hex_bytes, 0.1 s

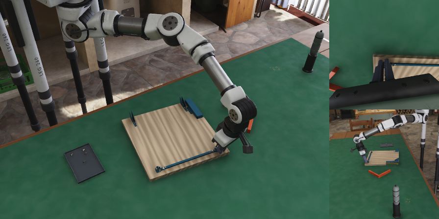R 200 864 750, -14 97 19, -76 2 -65, 6. Base. Camera 896, 0 67 74, 100 0 0

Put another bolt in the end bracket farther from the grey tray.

800800800800800800F0A800800800
